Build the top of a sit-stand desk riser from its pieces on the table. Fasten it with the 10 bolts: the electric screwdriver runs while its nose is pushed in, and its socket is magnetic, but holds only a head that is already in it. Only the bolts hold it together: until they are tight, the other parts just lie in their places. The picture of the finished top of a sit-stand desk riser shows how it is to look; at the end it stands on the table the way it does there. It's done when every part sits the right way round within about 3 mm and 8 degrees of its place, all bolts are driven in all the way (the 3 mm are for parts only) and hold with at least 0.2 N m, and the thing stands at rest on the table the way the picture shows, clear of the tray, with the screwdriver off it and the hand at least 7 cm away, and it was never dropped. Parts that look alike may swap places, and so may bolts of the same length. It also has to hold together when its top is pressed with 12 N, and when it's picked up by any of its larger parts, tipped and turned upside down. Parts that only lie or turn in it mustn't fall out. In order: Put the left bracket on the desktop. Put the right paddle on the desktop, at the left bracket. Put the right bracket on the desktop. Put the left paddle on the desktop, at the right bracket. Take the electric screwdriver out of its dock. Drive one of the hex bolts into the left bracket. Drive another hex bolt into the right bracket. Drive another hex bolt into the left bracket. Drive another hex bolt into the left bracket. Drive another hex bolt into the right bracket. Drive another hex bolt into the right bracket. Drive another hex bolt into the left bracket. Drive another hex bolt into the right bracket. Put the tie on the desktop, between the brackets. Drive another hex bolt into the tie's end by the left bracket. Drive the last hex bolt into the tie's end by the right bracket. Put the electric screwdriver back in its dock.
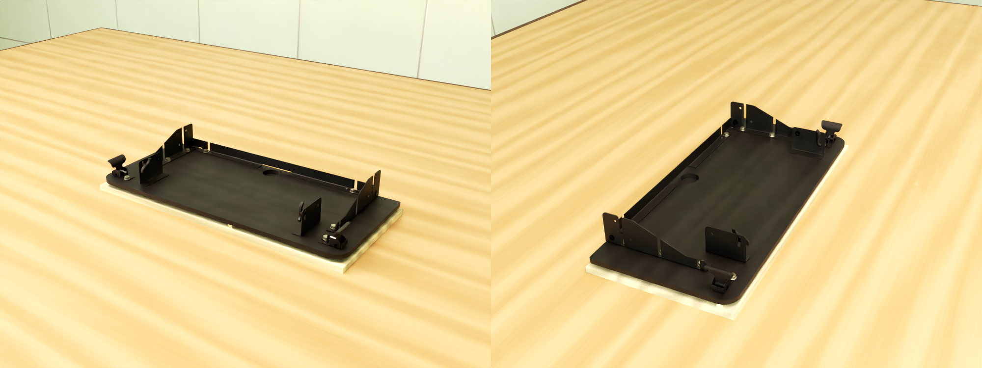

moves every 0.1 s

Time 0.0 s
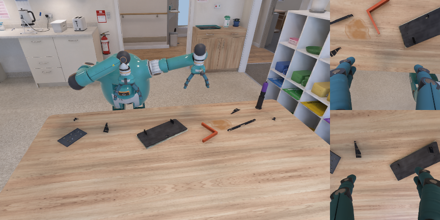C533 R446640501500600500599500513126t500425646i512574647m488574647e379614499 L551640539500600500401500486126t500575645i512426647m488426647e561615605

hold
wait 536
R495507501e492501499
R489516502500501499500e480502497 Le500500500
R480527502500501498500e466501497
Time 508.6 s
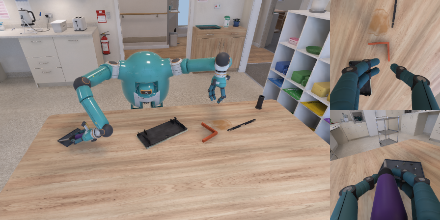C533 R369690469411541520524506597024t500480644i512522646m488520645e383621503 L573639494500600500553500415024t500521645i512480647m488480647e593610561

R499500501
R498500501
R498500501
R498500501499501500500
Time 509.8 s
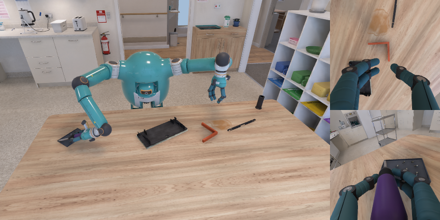C533 R367690470411542520530521593024t500480644i512522646m488520645e380620503 L573639494500600500553500415024t500521645i512480647m488480647e593610561

R500499501493503502500
R500499501492503502500
R500499500491504502500
R500499500491504502500
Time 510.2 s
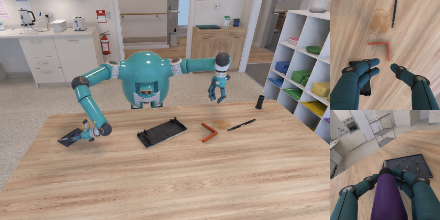C533 R367690470411541519534533588024t500480644i512522646m488520645e380621504 L573639494500600500553500415024t500521645i512480647m488480647e593610561

R500499500493503501500
R500499501495502501500
R500499500496501501500
hold
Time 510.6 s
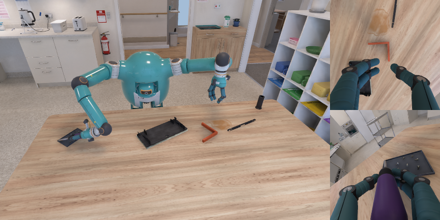C533 R367690470411541518536540584024t500480644i512522646m488520645e379621504 L573639494500600500553500415024t500521645i512480647m488480647e593610561

hold
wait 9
R501499500
R502499500
R506497499
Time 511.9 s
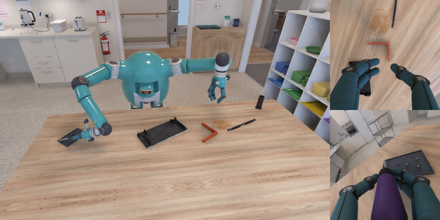C533 R367690470411541518536540584024t500480644i512522646m488520645e379621504 L573639494500600500553500415024t500521645i512480647m488480647e593610561

R511496497e510497497
R514495496
R515496496
R512497496
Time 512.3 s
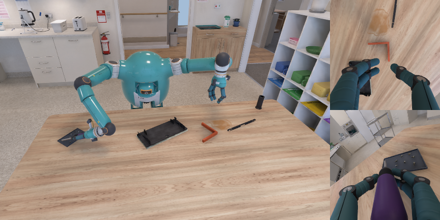C533 R373689469411541518536540584024t500480644i512522646m488520645e384620502 L573639494500600500553500415024t500521645i512480647m488480647e593609561

R509497497
R506498498
hold
hold
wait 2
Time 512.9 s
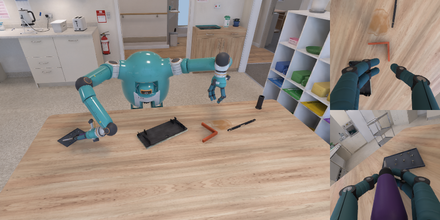C533 R375688468411541518536540584024t500480644i512522646m488520645e386621502 L573639494500600500553500415024t500521645i512480647m488480647e593609561

hold
hold
hold
hold
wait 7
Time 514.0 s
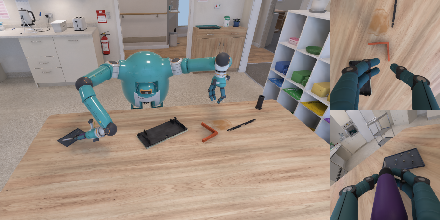C533 R375688468411541518536540584024t500480644i512522646m488520645e386621502 L573639494500600500553500415024t500521645i512480647m488480647e593609561

hold
hold
hold
hold
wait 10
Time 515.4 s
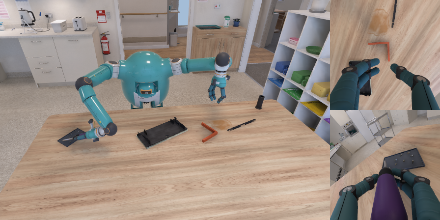C533 R375688468411541518536540584024t500480644i512522646m488520645e386621502 L573639494500600500553500415024t500521645i512480647m488480647e593609561

hold
hold
hold
hold
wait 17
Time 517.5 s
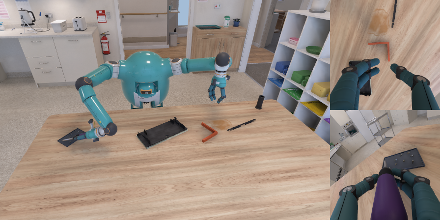C533 R375688468411541518536540584024t500480644i512522646m488520645e386621502 L573639494500600500553500415024t500521645i512480647m488480647e593609561

hold
hold
hold
hold
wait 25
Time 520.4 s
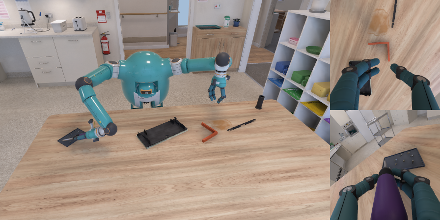C533 R375688468411541518536540584024t500480644i512522646m488520645e386621502 L573639494500600500553500415024t500521645i512480647m488480647e593609561

hold
hold
R500492500e502491500
R501480501e502479502
R510470505499498498500 Le500499500
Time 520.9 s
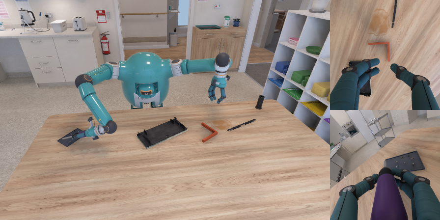C533 R375683468411541518536540584024t500480644i512522646m488520645e386617502 L573639494500600500553500415024t500521645i512480647m488480647e593611560

R525465511499495496500e503465507
R537471517499492495500e509466506
R543481521500491494500e513473505
R547484521500489493500e519471505
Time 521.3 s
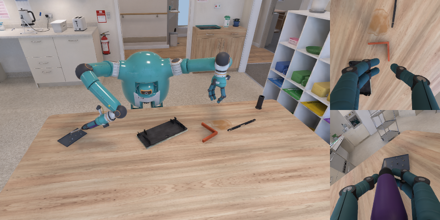C533 R391673475413549506528538588024t500480644i512522646m488520645e389602505 L573639494500600500553500415024t500521645i512480647m488480647e593610560

R546490524500488493500
R546487524500487491500e514478506
R544490525501487490500
R544488524502486490500
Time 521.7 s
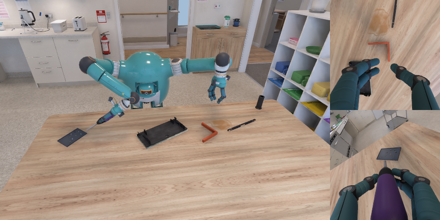C533 R411668486421560489514536592024t500480644i512522646m488520645e396593507 L573639494500600500553500415024t500521645i512480647m488480647e593610560

R542487523502484490500
R541487523503483489500
R540487523504483489500
R538487522504483489500
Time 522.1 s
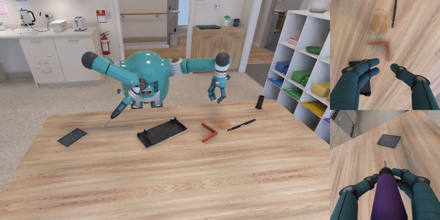C533 R429663495436572474495530595024t500480644i512522646m488520645e399588510 L573639494500600500553500415024t500521645i512480647m488480647e593610560

R537488520505483489500
R536489518506482489500
R535489516507481490500
R535489514508481490500
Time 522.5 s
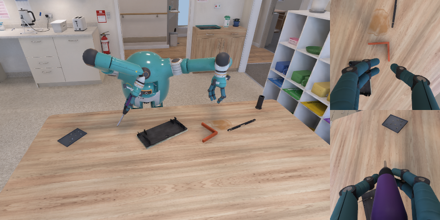C533 R445658503457583466473524593024t500480644i512522646m488520645e401584511 L573639494500600500553500415024t500521645i512480647m488480647e593610560

R535490512508482490500e502495503
R534491510509482491500
R535491508509481492500
R536491506509481493500
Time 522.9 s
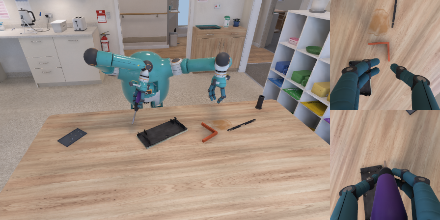C533 R460655507477592468451518585024t500480644i512522646m488520645e402584512 L573639494500600500553500415024t500521645i512480647m488480647e593610561

R537492504510482493500e509504497
R539493503510483494500
R540493502510483495500
R542494501510483496500
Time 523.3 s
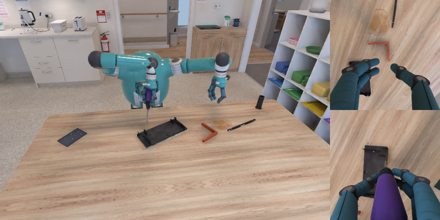C533 R478652508492597478431510572024t500480644i512522646m488520645e408586510 L573639495500600500553500415024t500521645i512480647m488480647e593609561

R543495501510484496500e526510496
R545496501509485497500
R547496501509485497500
R548498500509486498500e539513503
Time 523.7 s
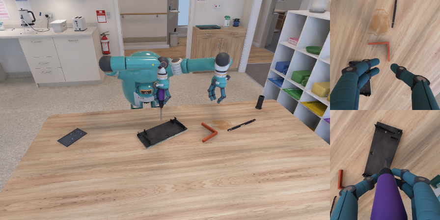C533 R498651509499600492417504555024t500480644i512522646m488520645e422592508 L573639495500600500553500415024t500521645i512480647m488480647e593609561

R548500501508487499500
R548504501507489499500
R548510502506490499500
R537518501504492499500e537517511
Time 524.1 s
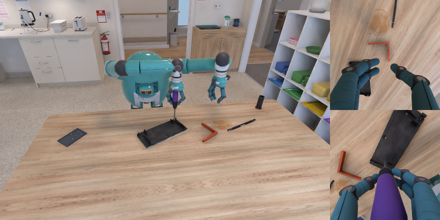C533 R518654510500600503409499541024t500480644i512522646m488520645e442600512 L573639494500600500553500415024t500521645i512480647m488480647e593610560

R520525500502495500500
R506523499501498499500
R501518500
R500510500
